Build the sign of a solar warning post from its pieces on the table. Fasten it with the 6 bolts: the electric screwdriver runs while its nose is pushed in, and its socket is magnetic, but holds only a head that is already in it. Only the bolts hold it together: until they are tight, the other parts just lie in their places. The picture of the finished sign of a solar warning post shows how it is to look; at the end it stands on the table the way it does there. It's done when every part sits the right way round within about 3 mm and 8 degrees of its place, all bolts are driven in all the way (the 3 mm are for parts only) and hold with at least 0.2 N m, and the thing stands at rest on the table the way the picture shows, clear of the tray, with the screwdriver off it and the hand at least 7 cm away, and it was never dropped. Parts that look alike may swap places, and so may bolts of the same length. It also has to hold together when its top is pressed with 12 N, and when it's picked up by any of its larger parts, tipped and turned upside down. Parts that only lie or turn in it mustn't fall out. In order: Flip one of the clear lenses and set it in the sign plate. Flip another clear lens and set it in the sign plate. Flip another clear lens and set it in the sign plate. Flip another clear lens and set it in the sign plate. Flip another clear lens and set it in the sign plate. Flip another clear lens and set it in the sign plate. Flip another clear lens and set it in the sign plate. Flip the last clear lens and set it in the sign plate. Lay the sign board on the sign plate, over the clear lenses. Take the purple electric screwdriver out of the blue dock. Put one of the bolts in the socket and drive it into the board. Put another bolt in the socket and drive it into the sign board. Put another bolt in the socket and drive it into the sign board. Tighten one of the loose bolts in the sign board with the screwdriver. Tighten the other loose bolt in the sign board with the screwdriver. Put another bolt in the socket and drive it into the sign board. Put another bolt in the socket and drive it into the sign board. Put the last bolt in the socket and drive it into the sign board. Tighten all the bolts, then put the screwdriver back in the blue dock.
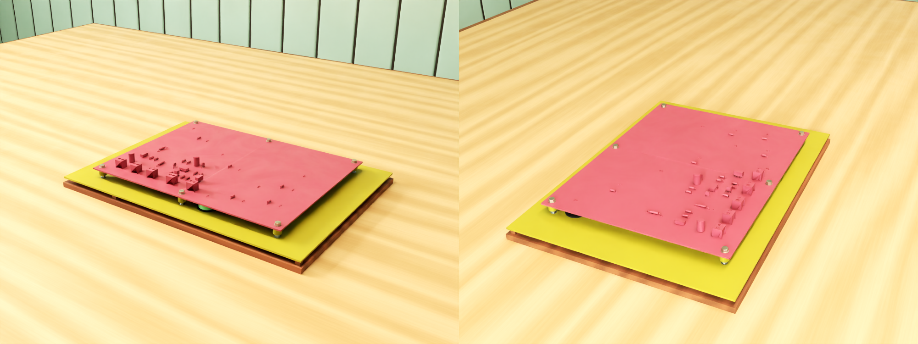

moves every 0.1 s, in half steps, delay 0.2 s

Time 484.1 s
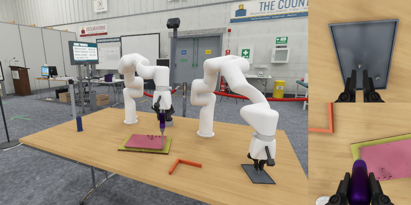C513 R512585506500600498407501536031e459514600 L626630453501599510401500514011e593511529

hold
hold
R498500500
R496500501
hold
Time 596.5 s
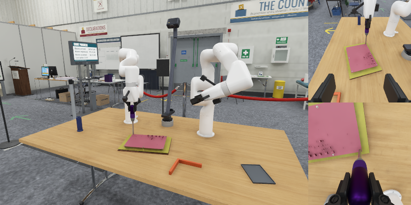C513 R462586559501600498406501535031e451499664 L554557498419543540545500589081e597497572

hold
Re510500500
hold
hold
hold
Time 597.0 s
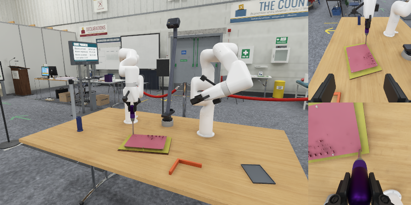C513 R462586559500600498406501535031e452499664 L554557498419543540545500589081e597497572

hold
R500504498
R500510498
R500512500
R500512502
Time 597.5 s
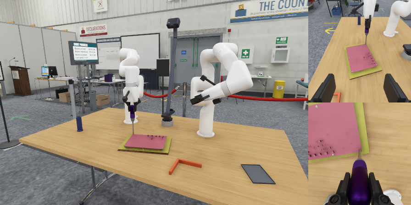C513 R462586559500600499406501535031e452499663 L554557498419543540545500589081e597497572

R500512502
hold
hold
hold
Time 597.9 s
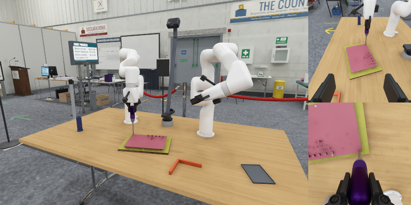C513 R462587559500600498406501535031e452499663 L554557498419543540545500589081e597497572

R500510500
hold
hold
R498508502
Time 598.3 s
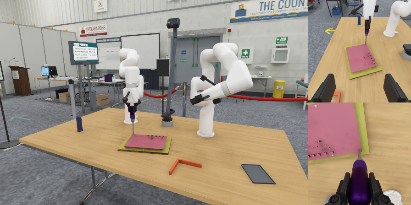C513 R462587559500600499406501535031e452499663 L554557498419543540545500589081e597497572

hold
hold
hold
hold
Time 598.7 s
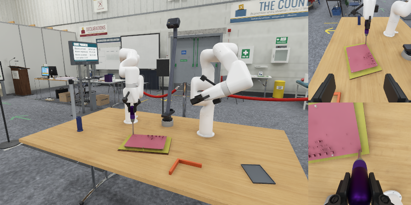C513 R462587559500600498406501535031e452499663 L554557498419543540545500589081e597497572

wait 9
R500508502
R500504502
R500500502
R500496500
R500490500
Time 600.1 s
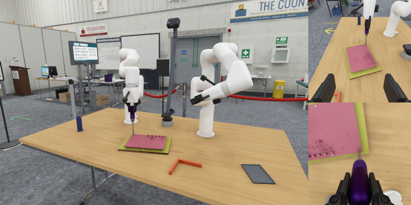C513 R462587559500600498406501535031e452499664 L554557498419543540545500589081e597497572

R500484500
R506472499
R517464495
R533464492
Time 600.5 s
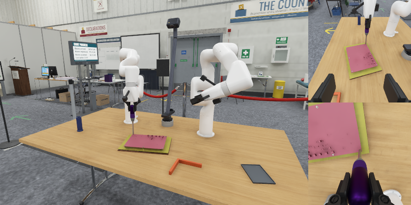C513 R462584559500600498407501535031e452499665 L554557498419543540545500589081e597497572

R551466487
R569472486502500498500
R582482484
R586494483
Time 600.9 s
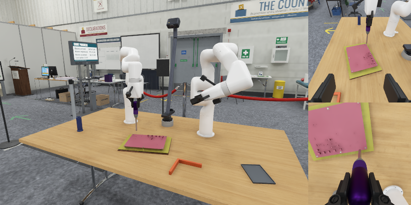C513 R472578557501600498407501536031e452499662 L554557498419543540545500589081e597497572

R579512486
R561522491498500500500
R542526495
R526524496498500500500
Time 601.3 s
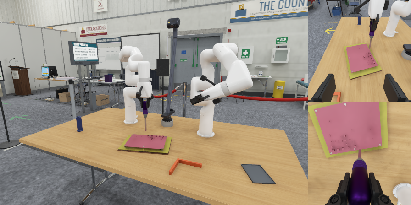C513 R488580554501600498406501535031e453498655 L554557498419543540545500589081e597497572

R510522498
R504512499
R500504498
hold
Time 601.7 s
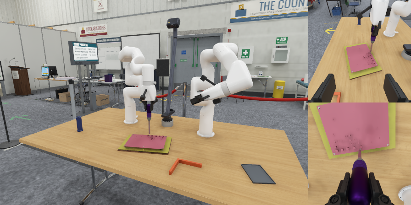C513 R491584554501600498406501535031e453497652 L554557498419543540545500589081e597497572

hold
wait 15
R500502502
R499506504
R497508505
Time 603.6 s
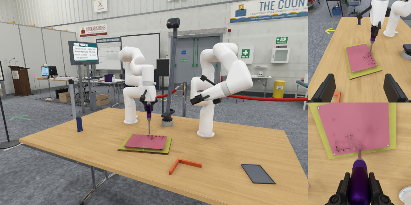C513 R491584554501600498407501536031e453497652 L554557498419543540545500589081e597497572

R498508502
R500508500
R500508500
hold
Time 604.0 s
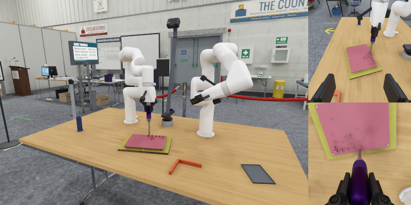C513 R490586554501600498407501536031e453497652 L554557498419543540545500589081e597497572

R498502502
R496502503
hold
R498502498
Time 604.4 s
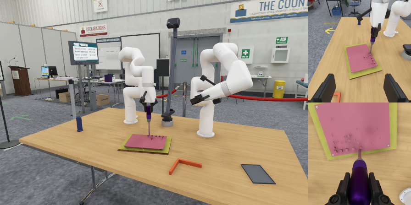C513 R490586554501600497407502535031e453497653 L554557498419543540545500589081e597497572

R500500498
R500500498
R502500498500500502500
R504500499
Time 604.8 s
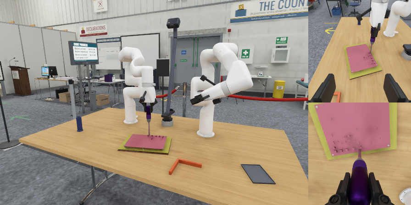C513 R490586554501600498407502536031e453497652 L554557498419543540545500589081e597497572

hold
R502500502
R502498502
R501498504
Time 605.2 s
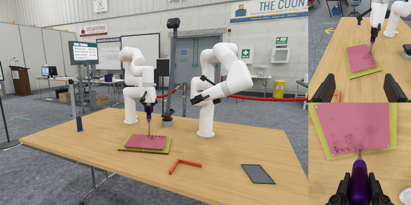C513 R490586554500600498407501536031e453497652 L554557498419543540545500589081e597497572

R499500504
R498500502
R498500500
hold
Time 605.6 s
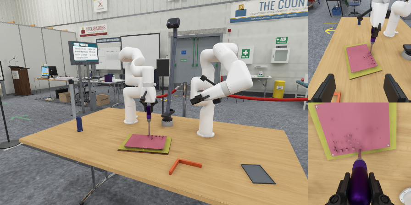C513 R490586555500600497406501535031e453497653 L554557498419543540545500589081e597497572

R500500498
hold
hold
hold
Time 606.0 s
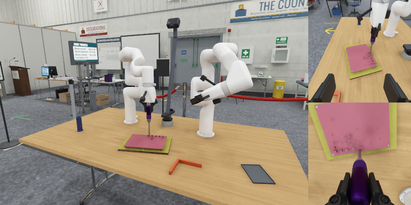C513 R490586554500600498407501536031e453497652 L554557498419543540545500589081e597497572

hold
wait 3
R500504500
R500508500
R498512500
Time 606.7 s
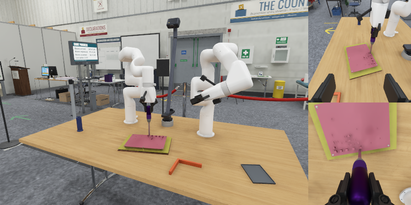C513 R490586554500600498407501536031e453497652 L554557498419543540545500589081e597497572

R498514502
hold
R500510502
hold
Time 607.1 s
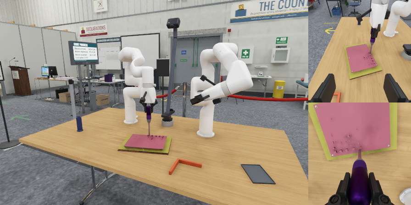C513 R490587554500600498406501535031e453497652 L554557498419543540545500589081e597497572

R498510502
R498510502
hold
hold
hold
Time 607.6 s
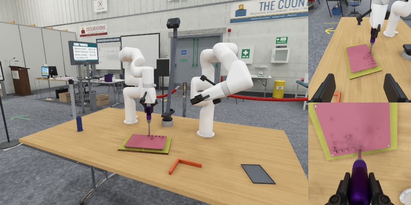C513 R490587554500600498407501535031e453497651 L554557498419543540545500589081e597497572

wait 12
R498506502
R498502502
R498498502
R500492502
R502484500
R506472497
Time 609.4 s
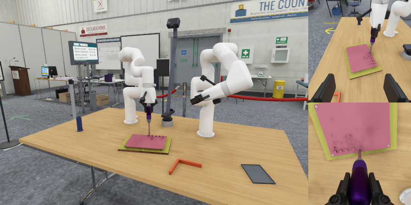C513 R490587554500600498406501535031e453497652 L554557498419543540545500589081e597497572

R515460495
R529462493
R549466489
R567470486
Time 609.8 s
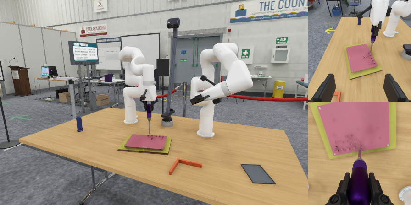C513 R492582554500600498407501536031e453497652 L554557498419543540545500589081e597497572

R581484486
R588494483500500500500
R577510485
R564520485
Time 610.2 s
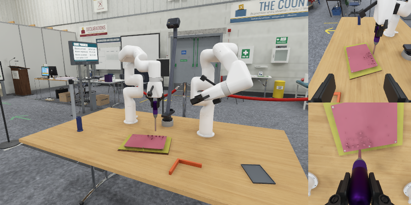C513 R506577551500600498406501535031e454497642 L554557498419543540545500589081e597497572

R547526492
R530524495
R512520498
R502514502500500500500
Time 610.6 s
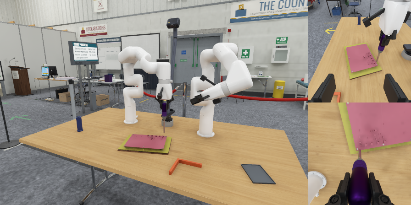C513 R519582549500600498407500536031e455499632 L554557498419543540545500589081e597497572

R500506502
hold
hold
hold
